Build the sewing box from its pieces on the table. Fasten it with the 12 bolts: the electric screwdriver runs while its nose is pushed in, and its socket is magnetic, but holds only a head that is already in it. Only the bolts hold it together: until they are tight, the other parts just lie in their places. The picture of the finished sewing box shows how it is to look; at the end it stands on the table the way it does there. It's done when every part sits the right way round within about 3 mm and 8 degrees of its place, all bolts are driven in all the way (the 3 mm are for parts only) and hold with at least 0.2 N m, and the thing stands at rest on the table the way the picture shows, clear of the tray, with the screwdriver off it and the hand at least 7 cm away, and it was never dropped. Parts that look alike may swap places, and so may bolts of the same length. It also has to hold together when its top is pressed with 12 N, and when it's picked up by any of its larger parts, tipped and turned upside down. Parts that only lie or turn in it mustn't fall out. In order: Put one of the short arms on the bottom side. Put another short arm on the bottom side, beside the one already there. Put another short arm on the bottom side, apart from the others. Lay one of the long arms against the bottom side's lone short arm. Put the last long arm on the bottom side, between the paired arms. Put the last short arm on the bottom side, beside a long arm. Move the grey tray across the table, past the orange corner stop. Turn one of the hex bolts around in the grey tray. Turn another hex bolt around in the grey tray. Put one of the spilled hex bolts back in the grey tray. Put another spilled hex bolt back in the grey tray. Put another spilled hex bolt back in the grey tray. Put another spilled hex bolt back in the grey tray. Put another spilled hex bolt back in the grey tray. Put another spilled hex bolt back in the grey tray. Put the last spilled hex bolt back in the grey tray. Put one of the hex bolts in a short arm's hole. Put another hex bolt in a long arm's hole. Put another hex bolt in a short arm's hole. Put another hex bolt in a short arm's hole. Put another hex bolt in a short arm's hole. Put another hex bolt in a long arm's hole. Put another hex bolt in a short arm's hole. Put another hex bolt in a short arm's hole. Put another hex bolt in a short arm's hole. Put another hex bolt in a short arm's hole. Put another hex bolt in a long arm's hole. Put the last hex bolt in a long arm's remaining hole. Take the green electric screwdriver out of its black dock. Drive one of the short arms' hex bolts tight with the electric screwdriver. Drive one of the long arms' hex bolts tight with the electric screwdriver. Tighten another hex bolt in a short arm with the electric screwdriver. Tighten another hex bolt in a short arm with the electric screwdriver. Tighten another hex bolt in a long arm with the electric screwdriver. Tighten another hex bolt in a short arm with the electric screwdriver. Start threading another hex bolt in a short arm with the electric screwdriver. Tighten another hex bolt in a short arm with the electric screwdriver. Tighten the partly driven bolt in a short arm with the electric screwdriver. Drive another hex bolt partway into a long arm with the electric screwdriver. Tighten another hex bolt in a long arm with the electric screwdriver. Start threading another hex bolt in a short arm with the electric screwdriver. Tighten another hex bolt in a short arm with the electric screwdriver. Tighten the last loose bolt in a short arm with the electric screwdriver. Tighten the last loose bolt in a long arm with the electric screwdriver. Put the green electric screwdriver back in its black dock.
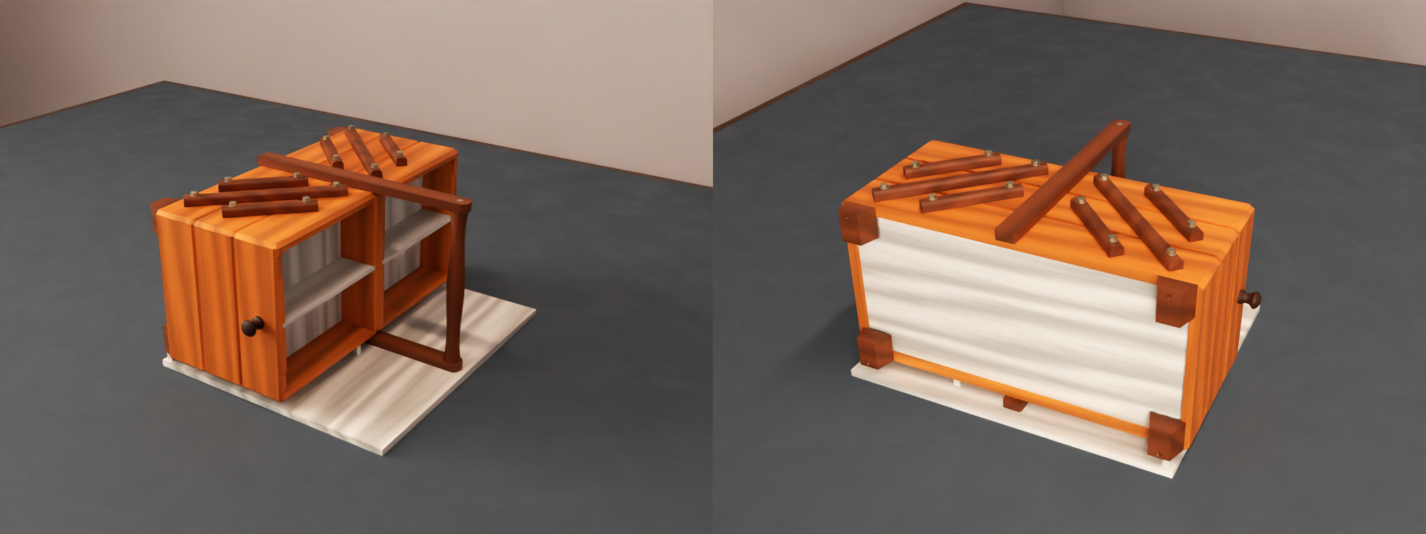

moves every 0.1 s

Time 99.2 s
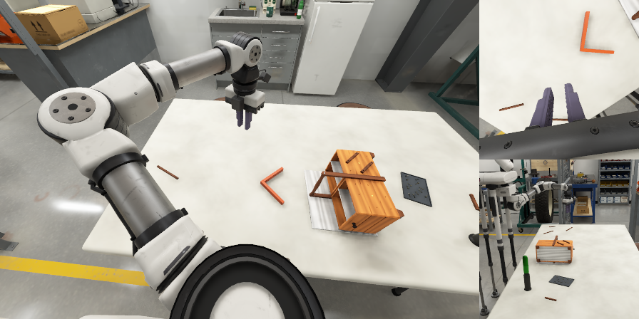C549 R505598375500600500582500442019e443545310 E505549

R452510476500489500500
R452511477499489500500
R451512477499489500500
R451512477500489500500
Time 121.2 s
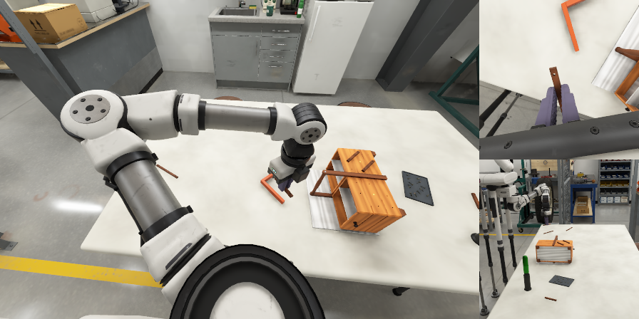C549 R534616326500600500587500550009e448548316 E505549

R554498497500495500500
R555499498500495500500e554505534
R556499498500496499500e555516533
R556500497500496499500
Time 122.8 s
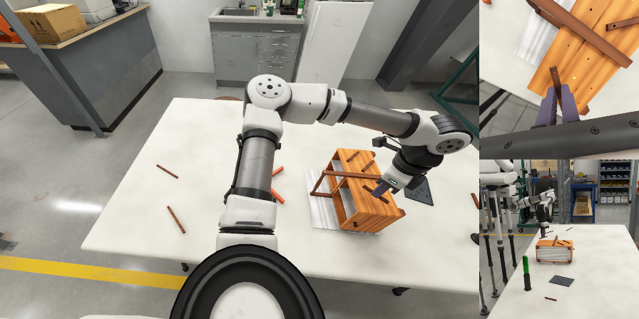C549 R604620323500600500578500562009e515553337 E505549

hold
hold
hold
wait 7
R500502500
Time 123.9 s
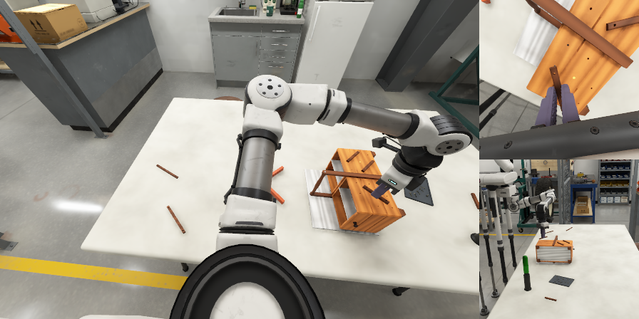C549 R604620323500600500578500562009e515553337 E505549

R500505500
R500509500
R499512500
R499512500
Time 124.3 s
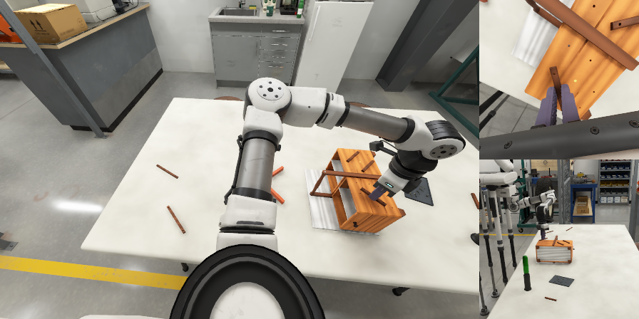C549 R604624323500600500578500562009e516554338 E505549

R499510500
R500508500
R500508500
R500507500
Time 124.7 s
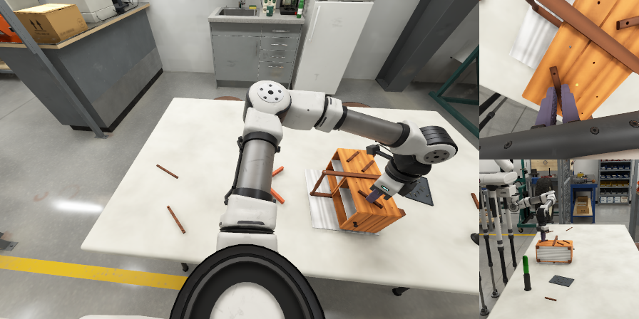C549 R604628323500600500578500563009e516556338 E505549

R500506499500500500510
hold
hold
hold
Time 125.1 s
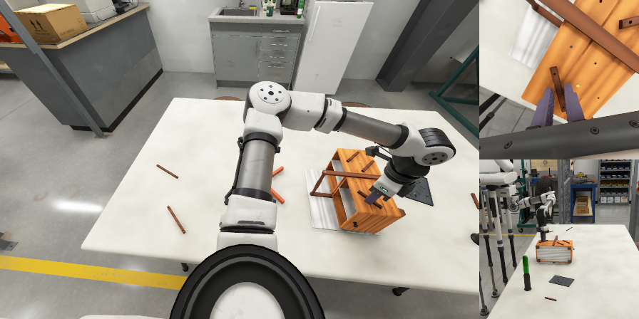C549 R604629323500600500578500563019e516556338 E505549

R500502500
hold
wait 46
R500499500
R500497500
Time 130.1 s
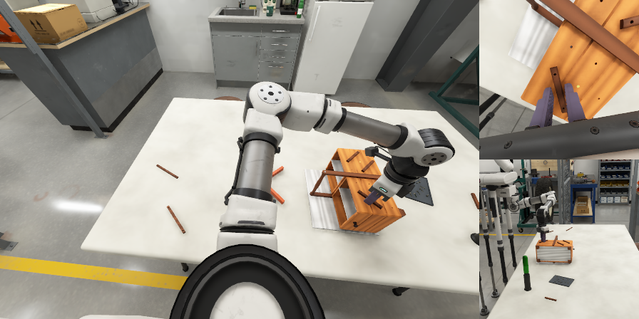C549 R604629323500600500578500563019e516557338 E505549

R500493501
R499490501
R497487501
R490487501
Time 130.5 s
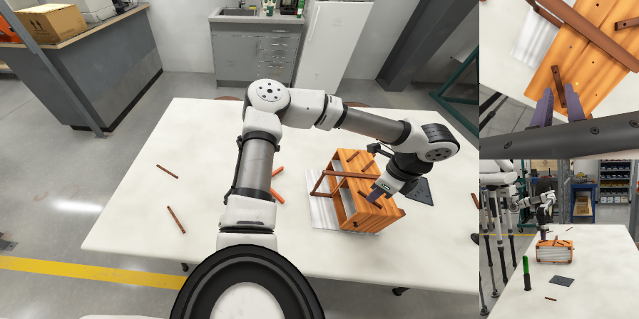C549 R604625323500600500578500562019e515555338 E505549

R481487501
R472489501e472495501
R464491502
R456493504
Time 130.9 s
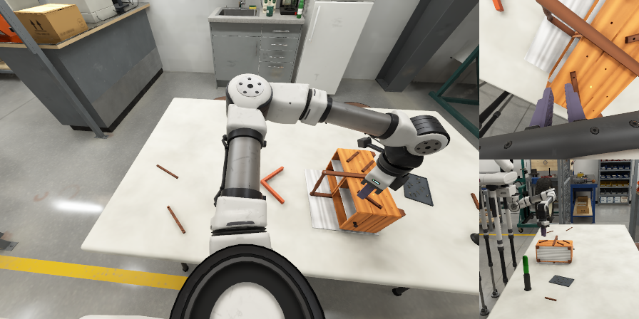C549 R595621323501600500578499562019e504552338 E505549

R450495506500499501500
R446497506
R445499505
R446501504e444503485
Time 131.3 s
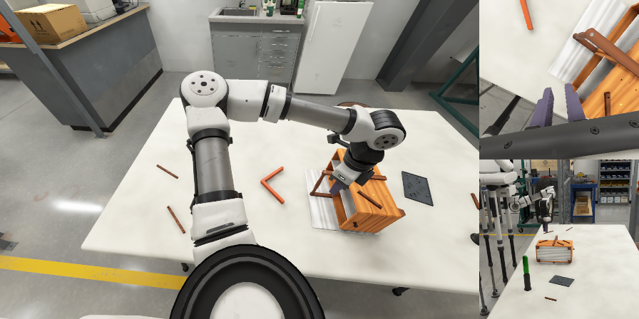C549 R571619326500600501578499563019e482550334 E505549

R446502504
R447502504
R446502504
R446504504500499500500
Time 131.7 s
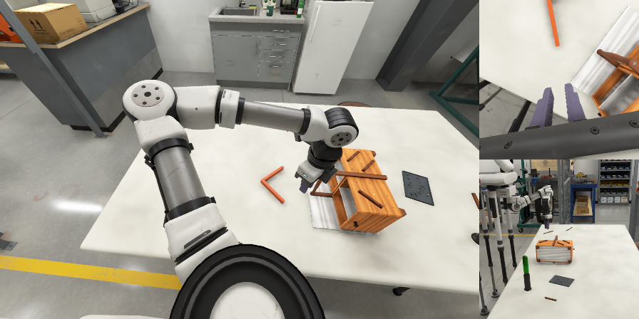C549 R552619327500600501578499563019e459550325 E505549

R445506504
R445506505e451510463
R445506505
R445508505499499501500
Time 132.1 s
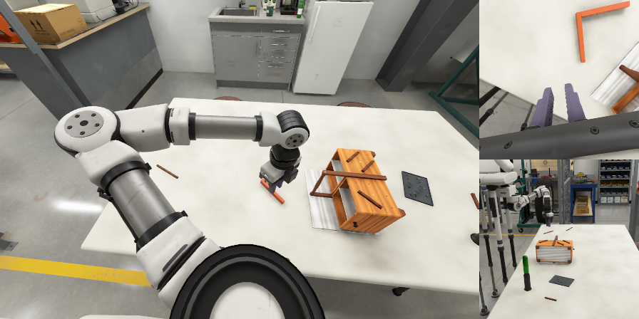C549 R526622329501600501577499564019e438555309 E505549

R446510504
R447511505
R448512505e471513454
R448514505
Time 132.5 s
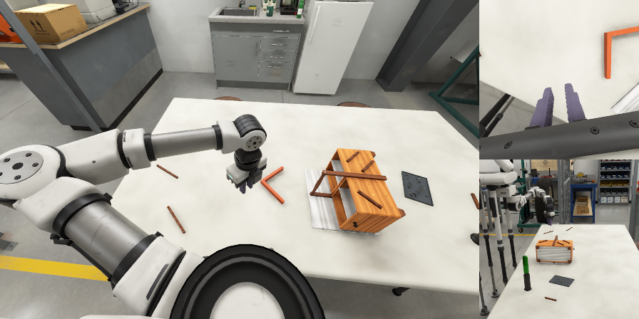C549 R504627331500600500576500564019e424559290 E505549

R449515504
R449517504
R450519503501499500500
R452521504
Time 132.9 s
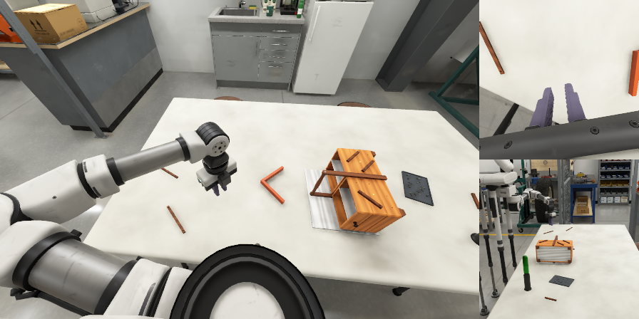C549 R483633333501600500576499565019e417564272 E505549

R455524504500499501500
R461526504
R467527503
R474526503
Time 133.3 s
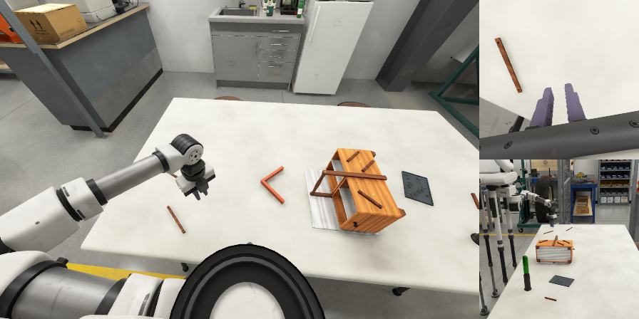C549 R467644334500600500576500565019e414569262 E505549

R481524502e498516492
R489521501
R494518501
R498513500
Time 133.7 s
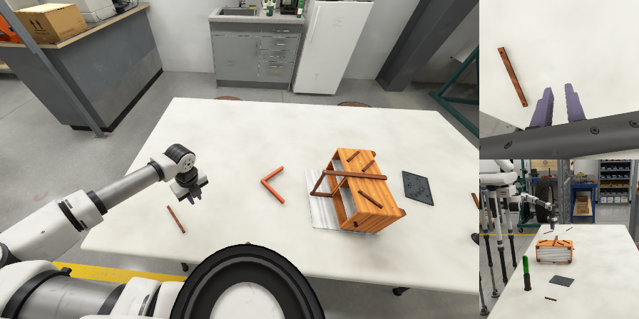C549 R461653335500600500576500565019e414574260 E505549

R500507500
R500503500
hold
hold
